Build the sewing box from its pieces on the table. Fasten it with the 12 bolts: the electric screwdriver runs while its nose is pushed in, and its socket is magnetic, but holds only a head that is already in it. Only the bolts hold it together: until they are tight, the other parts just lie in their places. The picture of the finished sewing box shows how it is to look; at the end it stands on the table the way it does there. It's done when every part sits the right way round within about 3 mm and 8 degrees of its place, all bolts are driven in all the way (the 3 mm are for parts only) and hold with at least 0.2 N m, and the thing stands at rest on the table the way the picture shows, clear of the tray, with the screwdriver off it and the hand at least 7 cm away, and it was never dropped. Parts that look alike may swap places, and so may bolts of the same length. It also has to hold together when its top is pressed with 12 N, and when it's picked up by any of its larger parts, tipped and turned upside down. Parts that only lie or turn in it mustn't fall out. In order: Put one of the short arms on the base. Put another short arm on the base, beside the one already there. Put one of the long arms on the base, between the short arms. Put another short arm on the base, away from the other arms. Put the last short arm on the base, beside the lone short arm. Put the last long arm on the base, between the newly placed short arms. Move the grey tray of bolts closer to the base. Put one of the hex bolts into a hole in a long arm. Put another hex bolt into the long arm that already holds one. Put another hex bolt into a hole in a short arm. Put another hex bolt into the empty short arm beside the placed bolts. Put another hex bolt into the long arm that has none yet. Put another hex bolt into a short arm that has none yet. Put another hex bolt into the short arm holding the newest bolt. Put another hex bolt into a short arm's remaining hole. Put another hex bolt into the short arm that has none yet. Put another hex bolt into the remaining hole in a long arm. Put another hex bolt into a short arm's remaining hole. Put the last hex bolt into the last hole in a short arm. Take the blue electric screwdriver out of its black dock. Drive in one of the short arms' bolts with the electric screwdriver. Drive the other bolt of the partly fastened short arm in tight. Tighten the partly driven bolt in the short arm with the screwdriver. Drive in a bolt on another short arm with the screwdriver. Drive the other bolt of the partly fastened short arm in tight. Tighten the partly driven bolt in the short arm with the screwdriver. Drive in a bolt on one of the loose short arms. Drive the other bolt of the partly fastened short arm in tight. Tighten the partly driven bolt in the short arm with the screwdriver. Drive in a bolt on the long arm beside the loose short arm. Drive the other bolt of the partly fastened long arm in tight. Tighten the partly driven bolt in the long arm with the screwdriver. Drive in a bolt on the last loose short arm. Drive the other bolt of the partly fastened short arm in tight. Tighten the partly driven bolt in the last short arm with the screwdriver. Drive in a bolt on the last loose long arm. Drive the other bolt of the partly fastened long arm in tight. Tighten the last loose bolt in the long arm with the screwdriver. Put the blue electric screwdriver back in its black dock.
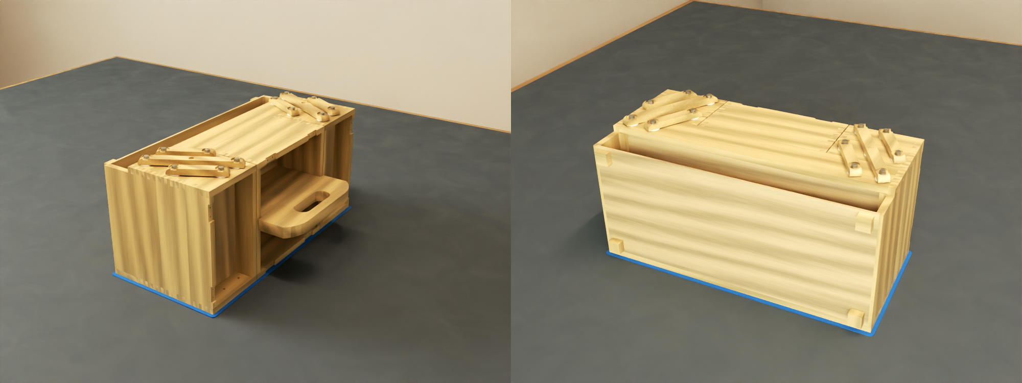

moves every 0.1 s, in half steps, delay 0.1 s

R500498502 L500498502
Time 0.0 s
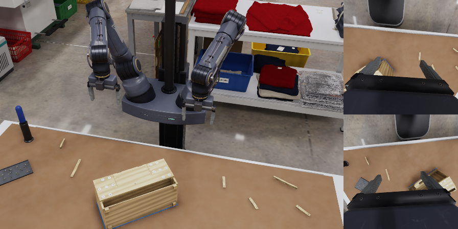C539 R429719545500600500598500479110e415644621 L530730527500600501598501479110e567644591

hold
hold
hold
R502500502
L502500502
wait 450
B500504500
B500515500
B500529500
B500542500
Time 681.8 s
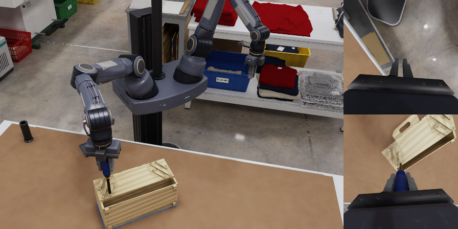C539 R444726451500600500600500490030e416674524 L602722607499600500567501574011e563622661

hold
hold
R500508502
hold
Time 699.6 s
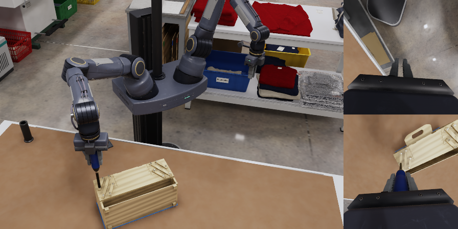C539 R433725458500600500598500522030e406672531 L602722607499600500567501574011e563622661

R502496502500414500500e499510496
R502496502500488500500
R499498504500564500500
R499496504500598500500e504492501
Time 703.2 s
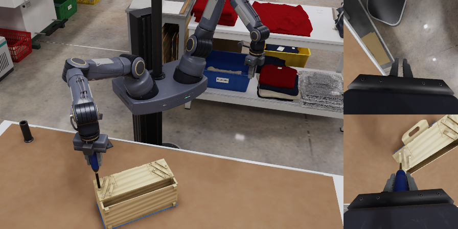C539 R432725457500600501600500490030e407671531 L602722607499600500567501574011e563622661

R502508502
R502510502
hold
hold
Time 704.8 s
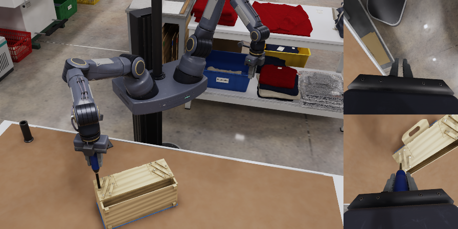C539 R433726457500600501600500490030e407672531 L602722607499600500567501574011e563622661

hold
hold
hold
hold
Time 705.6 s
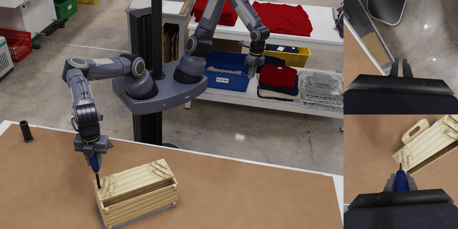C539 R433726457500600501600500490030e407672531 L602722607499600500567501574011e563622661

hold
R500506502
R500502502
R500496502
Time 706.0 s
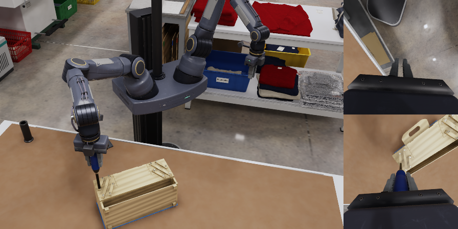C539 R433726457500600501600500490030e407672531 L602722607499600500567501574011e563622661

R500496502
hold
hold
hold
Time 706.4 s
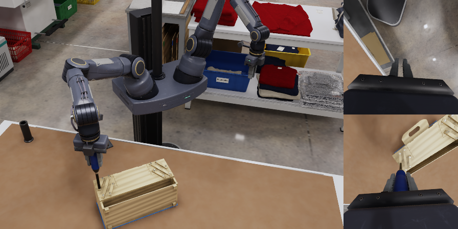C539 R432726457500600501600500490030e407672531 L602722607499600500567501574011e563622661

hold
hold
hold
hold
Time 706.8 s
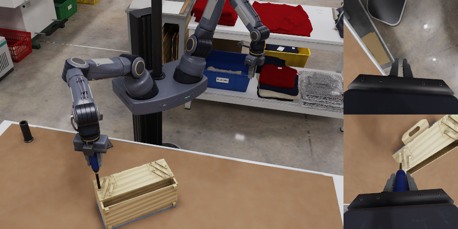C539 R432726457500600501600500490030e407672531 L602722607499600500567501574011e563622661

hold
hold
hold
hold
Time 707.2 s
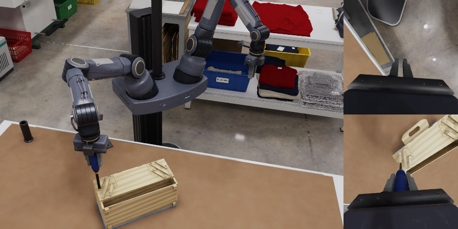C539 R432726457500600501600500490030e407672531 L602722607499600500567501574011e563622661

hold
R500496502
R500492502
R499484504
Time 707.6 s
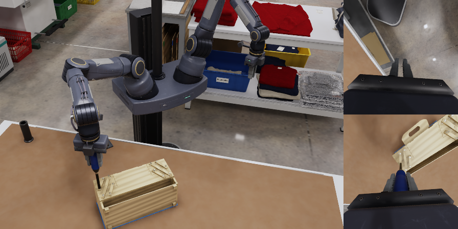C539 R432726457500600501600500490030e407671531 L602722607499600500567501574011e563622661

R501474506
R497470514497500495500
R493478527496500489500
R487488540495500485500e449492546
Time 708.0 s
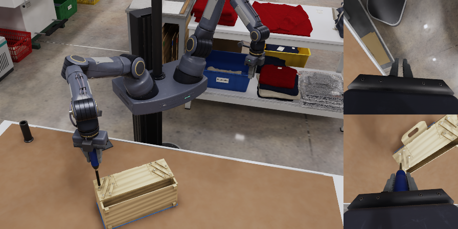C539 R432721460503600499599497490030e404669534 L602722607499600500567501574011e563622661

R482494552493500480500
R482500554493500480500
R483504548495500483500
R488506534496500487500
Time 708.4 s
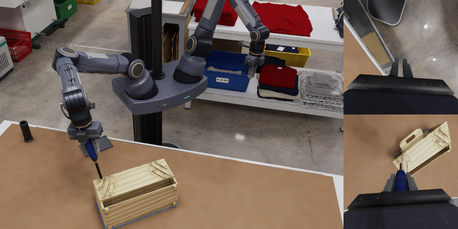C539 R428722470516598494598483491030e392667547 L602722607499600500567501574011e563622661

R492508519
R499508508
R501506504
R500502502
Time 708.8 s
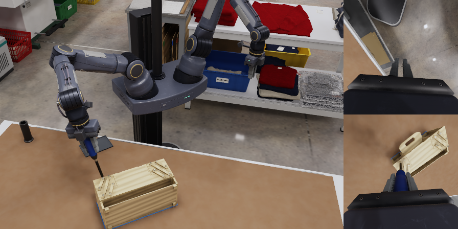C539 R428724472519598494598480491030e390668549 L602722607499600500567501574011e563622661

R500498502498500500500
hold
hold
hold
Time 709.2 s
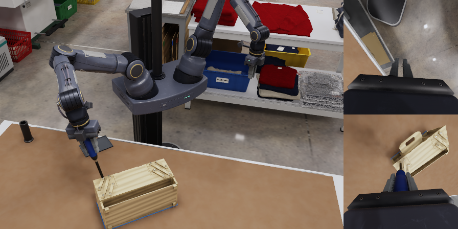C539 R427724472519598493598480491030e389668550 L602722607499600500567501574011e563622661

hold
R499498504
R501502504
hold
R502500502
R502498502502500502500
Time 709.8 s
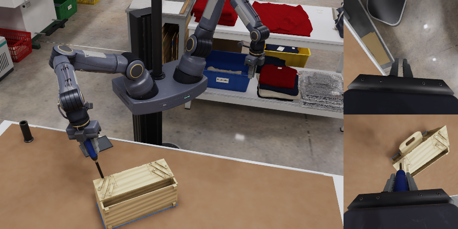C539 R428725472519598493598480491030e389668550 L602722607499600500567501574011e563622661

R504498501
R508496499503500507500
R511496498504500511500
R514496499504500513500e520498477
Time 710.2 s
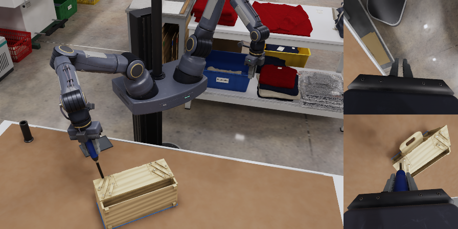C539 R429725471515599495598485491030e392667547 L602722607499600500567501574011e563622661

R516496499505500515500
R517498497505500515500
R515498497505500515500
R511498498504500511500
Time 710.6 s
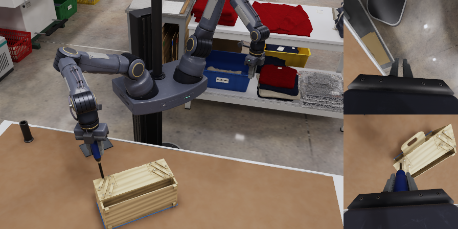C539 R433725470504600499599495490030e397666542 L602722607499600500567501574011e563622661

R506498499502492509500
R502498500501456506500
R502500502499420504500e498514491
R499500504500400502500
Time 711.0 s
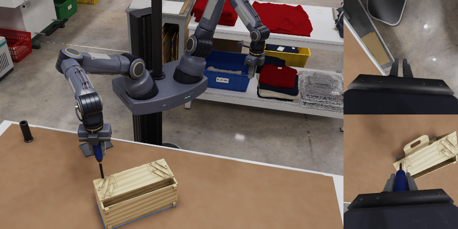C539 R434724469500600500599500511030e399666540 L602722607499600500567501574011e563622661

R497500504500410500500
R498500502500480500500e498508498
R500500502500558502500
R500500502500596502500e508486501
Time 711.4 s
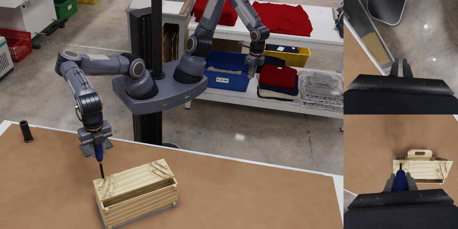C539 R434725469501600500593499537030e398668539 L602722607499600500567501574011e563621661

R499498504500606502500
R497500504502606502500e509484504
R497498504502606502500
R499500504502604500500e510484502
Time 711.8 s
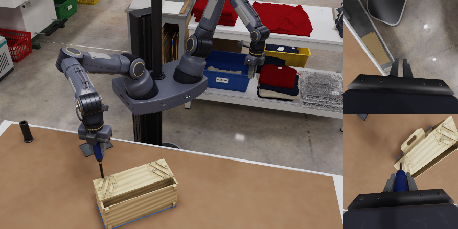C539 R434724469501600500592499461030e400664540 L602722607499600500567501574011e563622661

R499500504502590500500
R499500504502522500500
R499500504502442502500e495514495
R499502504500404502500
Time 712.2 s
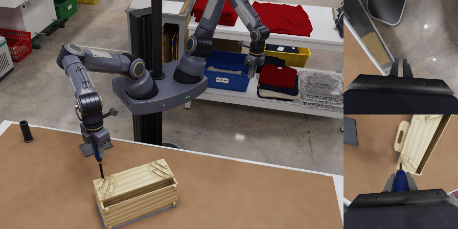C539 R434724469501600500584499446030e400663541 L602722607499600500567501574011e563622661

R500502502500400502500
R498502502502436502500
Re499512494
R497500504
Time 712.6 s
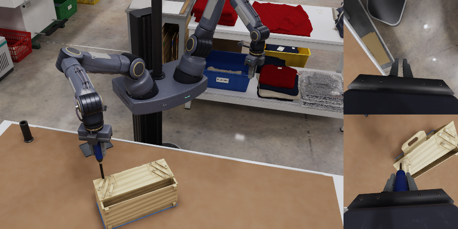C539 R434725469501600500600499490030e399666540 L602722607499600500567501574011e563622661

hold
hold
hold
R497498504
